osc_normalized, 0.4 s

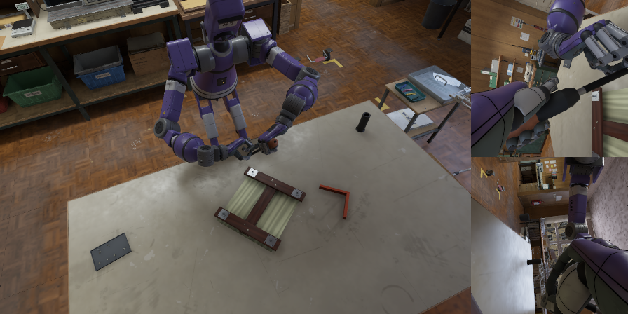R 547 -32 180, 41 70 -58, -67 67 33, 0, tips 19 41 106, 19 51 106, 7 45 64, -10 42 57. L 666 -16 279, 62 -19 -76, 10 98 -16, 0, tips 65 -96 79, 21 -31 74, 6 -27 67, -11 -27 63. Base. Camera 1227 -319 1119, -59 18 -79, 35 93 -5

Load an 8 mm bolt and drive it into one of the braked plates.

[-0.008, -0.004, 0.003, 0.001, 0.008, 0.008, 1.00, 0.000, 0.000, 0.000, 0.000, 0.000, 0.000, 0.000, 0.000, 0.000, 0.000, 0.000, 0.000, 0.003, -0.001, 0.000, 0.000, 0.000, 0.000, 1.00, 0.000, 0.000, 0.000, 0.000, 0.000, 0.000, 0.000, 0.000, 0.000, 0.000, 0.000, 0.000, 0.000, 0.000, 0.000]
